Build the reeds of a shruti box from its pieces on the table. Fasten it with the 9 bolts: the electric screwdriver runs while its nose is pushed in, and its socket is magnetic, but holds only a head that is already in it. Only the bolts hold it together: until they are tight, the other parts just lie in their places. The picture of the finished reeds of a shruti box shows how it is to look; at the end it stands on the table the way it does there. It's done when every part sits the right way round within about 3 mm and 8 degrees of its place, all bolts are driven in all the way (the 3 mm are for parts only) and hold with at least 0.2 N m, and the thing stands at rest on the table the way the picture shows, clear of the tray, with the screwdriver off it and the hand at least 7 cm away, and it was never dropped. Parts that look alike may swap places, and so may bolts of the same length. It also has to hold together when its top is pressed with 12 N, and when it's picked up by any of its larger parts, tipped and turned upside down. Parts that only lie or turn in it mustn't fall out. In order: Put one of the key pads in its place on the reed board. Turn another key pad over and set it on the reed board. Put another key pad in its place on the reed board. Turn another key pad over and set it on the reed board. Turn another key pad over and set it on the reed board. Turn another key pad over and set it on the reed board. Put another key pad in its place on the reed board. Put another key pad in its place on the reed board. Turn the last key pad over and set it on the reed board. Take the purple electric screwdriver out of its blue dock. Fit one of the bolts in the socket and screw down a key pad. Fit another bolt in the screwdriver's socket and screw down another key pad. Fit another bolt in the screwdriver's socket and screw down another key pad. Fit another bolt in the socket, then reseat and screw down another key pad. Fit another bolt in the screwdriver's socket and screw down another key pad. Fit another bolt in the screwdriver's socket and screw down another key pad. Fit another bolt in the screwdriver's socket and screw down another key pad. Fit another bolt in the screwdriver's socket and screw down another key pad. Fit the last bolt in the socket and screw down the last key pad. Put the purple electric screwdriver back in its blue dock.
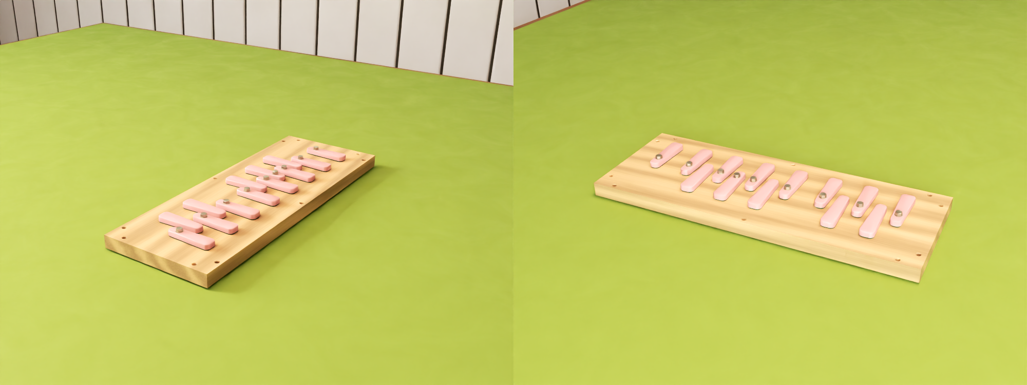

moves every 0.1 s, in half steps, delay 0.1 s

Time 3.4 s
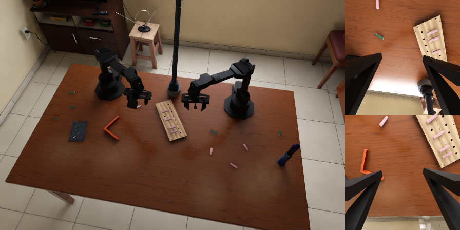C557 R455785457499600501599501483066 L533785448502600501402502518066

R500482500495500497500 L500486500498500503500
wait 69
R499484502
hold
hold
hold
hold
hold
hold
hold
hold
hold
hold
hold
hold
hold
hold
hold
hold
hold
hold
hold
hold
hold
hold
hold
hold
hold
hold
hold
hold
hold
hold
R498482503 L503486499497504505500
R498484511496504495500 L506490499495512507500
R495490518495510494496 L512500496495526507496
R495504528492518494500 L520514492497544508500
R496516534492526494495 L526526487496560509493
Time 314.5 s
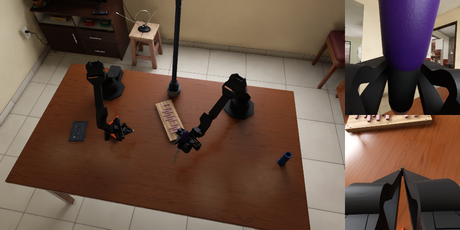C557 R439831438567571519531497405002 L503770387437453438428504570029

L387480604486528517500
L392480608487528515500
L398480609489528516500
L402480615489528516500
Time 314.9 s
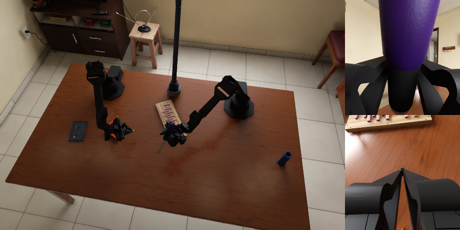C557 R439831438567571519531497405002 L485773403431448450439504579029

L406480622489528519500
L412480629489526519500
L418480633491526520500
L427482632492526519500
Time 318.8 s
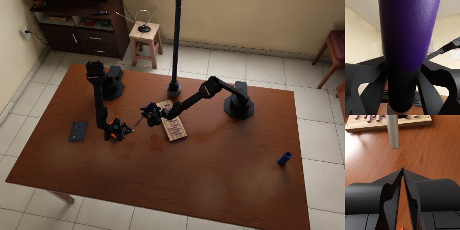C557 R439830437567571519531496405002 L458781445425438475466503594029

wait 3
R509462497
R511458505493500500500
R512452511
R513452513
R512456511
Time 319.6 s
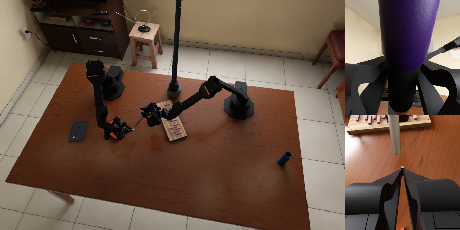C557 R440828438567572518531496405002 L458781445425438475466503594029

R512460508
R511464505
hold
hold
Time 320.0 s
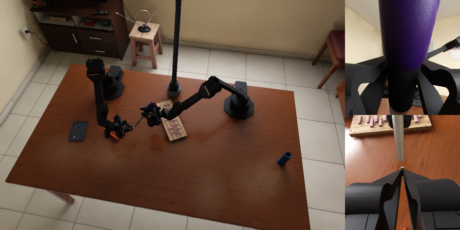C557 R441826439567572518531496405002 L458781445425438475466503594029

hold
R504472501
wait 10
R506470499
R507466497
R509460497
R512454494
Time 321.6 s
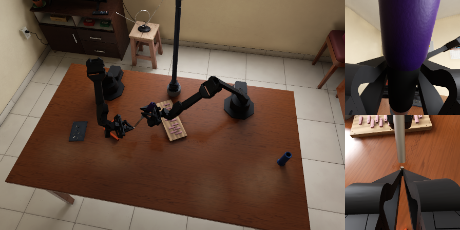C557 R441826440567572519530497405002 L458781445425438475466503594029

R513452492491498499500
R514452490
R511456491
R511458491
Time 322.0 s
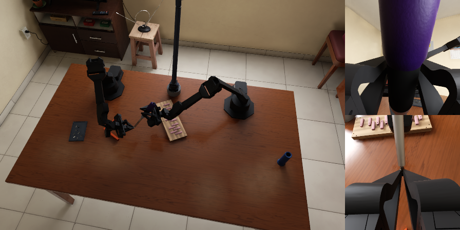C557 R442824440566572520531497405002 L458781445425438475466503594029

R510458492
hold
R511458495
hold
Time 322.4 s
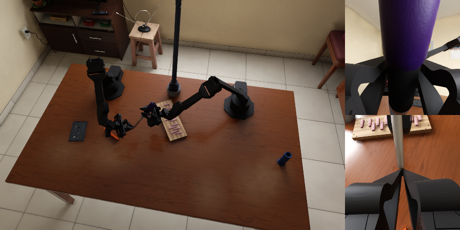C557 R442823439566572520531498405002 L458781445426438475466503594029

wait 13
R512460496
R513464499
R513466502
R515468506
R515470510 L508454503
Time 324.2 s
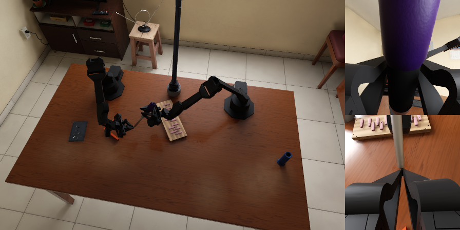C557 R442823439566573519530497405002 L458781445426438475466503594029

hold
hold
hold
hold
hold
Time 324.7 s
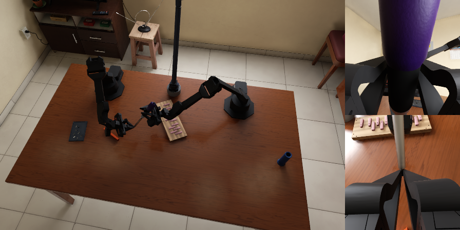C557 R442823440566573518530497405002 L458781445425438475466503594029

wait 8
R515468503
R519464504 L507458500497500508500
R525460505493496493500 L506464499498500506500
R534452507491496492500 L504472498498500503500
R542444507491496489500 L502482497499500502500
R548440508 L499486497
R549438510492494487500 L499490497500500500500
R551440511
R551442511 L499490497
L499490497
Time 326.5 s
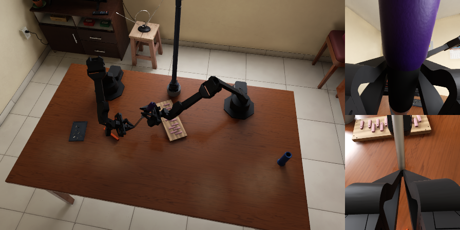C557 R443823440567572519530497405002 L457781445425438475466503594029

hold
hold
hold
hold
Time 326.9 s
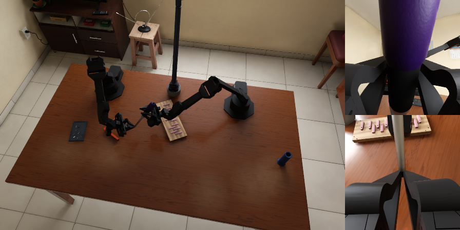C557 R443823440567572519530497405002 L457782445425439475466503594029

hold
hold
hold
hold
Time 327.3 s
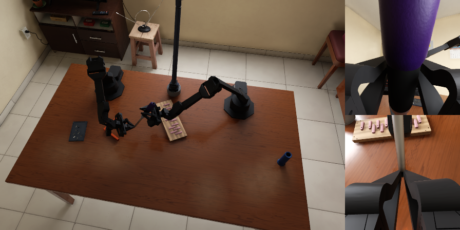C557 R443823440567572519530497405002 L457782445425439475466503594029

R543446508490494490500
R535452505488496492500 L504480498499500504500
R526458501489496495500 L506470499498498506500
R516464499489498498500 L507462500497500508500
